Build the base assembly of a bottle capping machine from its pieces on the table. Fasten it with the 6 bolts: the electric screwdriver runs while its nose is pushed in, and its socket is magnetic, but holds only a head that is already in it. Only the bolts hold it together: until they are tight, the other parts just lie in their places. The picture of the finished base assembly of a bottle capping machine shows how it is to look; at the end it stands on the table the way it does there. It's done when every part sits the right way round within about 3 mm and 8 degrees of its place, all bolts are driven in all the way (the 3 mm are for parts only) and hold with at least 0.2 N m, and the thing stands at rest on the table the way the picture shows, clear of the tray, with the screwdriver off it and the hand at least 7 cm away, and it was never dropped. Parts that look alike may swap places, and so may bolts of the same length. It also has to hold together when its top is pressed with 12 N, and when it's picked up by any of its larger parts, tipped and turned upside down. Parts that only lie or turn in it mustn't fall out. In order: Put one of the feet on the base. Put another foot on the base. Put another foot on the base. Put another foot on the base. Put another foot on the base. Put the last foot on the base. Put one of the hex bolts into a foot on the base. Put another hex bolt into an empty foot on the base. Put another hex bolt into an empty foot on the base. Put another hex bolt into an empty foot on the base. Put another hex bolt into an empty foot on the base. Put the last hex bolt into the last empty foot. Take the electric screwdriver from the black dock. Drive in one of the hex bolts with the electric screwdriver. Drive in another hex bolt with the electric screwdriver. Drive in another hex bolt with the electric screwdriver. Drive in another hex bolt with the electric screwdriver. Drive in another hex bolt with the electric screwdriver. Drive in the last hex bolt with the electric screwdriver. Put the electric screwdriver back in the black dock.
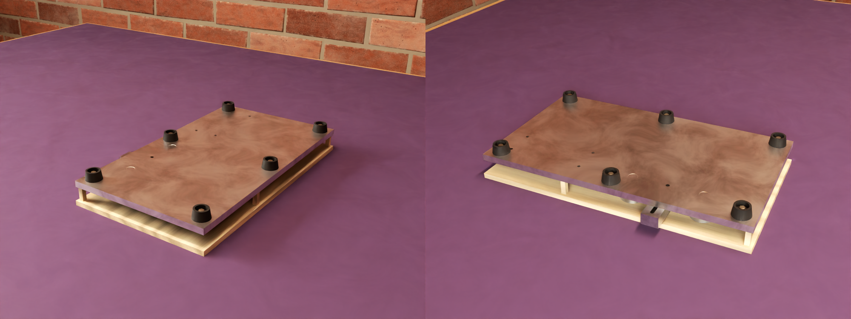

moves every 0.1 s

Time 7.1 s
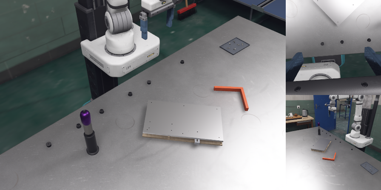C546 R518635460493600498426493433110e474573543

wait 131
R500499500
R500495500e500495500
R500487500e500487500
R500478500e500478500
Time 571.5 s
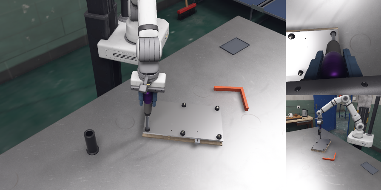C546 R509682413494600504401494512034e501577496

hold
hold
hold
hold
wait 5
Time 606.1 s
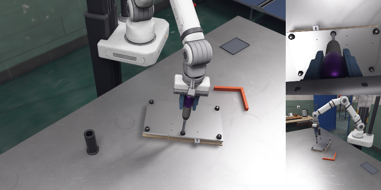C546 R544682409493600503401493512034e517583492

R504486499
R513482498
R526479497
R538487496
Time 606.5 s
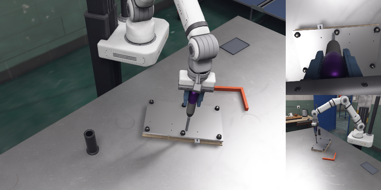C546 R548676408493600504401493512034e518583493

R546495493
R546500493
R540501494
R531501496
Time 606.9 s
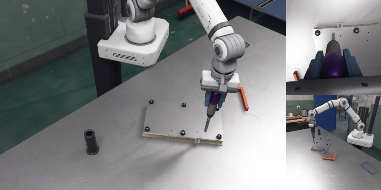C546 R566675405493600504401492512034e527588489

R522500497
R514501498
R507500498
R503500500
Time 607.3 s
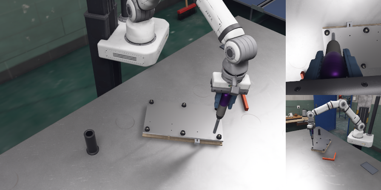C546 R573676404493600504401493512034e530591487

hold
hold
R500499500
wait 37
R500499500500500499500
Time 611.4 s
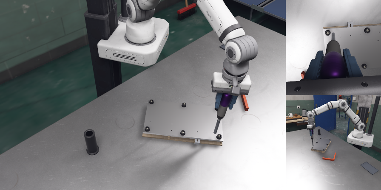C546 R573676404493600504401493512034e531591487

R500500500500500498500
R500501500500500496500
R500502500499500494500
R499502500499500493500
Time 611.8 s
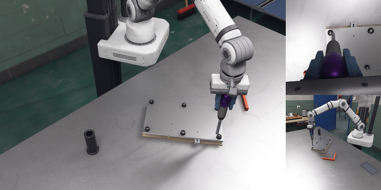C546 R573677404499600503401499512034e529590488

R499503501499500494500
R500503500500500496500
R501503500500500497500
R500502500
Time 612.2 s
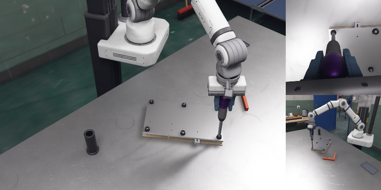C546 R573678404505600503401505512034e528590488

hold
hold
hold
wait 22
R501499501499500500500
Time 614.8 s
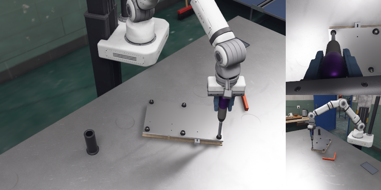C546 R573678404505600503401505512034e527589488

R502499501499500501500
R502500501
R501501500
R500502500
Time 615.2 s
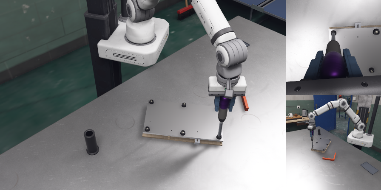C546 R574679404504600502401504512034e528589488

R499501501
hold
R500499500
R500499500
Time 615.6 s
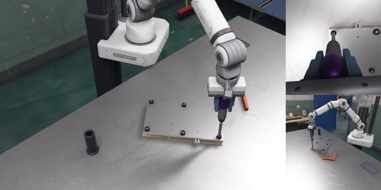C546 R573679405505600502401504512034e528589488

hold
hold
hold
hold
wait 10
